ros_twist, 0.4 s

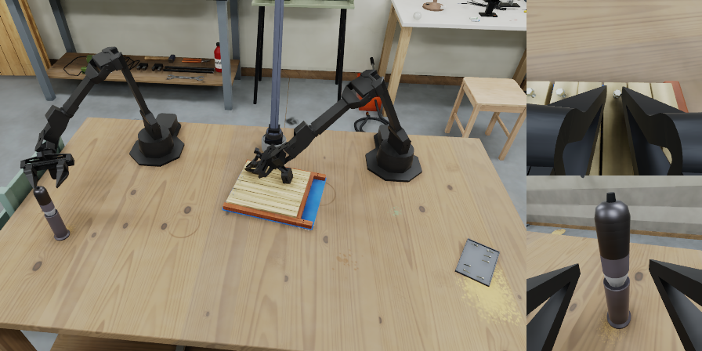R 473 -665 165, 91 33 -26, 34 -94 0, 60. L 186 -79 42, -21 -74 -64, -97 25 2, 13. Camera 1300 84 1005, -74 -7 -66, -10 100 0

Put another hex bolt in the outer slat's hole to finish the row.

right_twist: {linear: {x: 0.000, y: 0.000, z: 0.000}, angular: {x: 0.00, y: 0.00, z: 0.00}}
right_gripper: {position: 0.060}
left_twist: {linear: {x: 0.000, y: 0.018, z: 0.027}, angular: {x: 0.01, y: 0.01, z: 0.00}}
left_gripper: {position: 0.017}
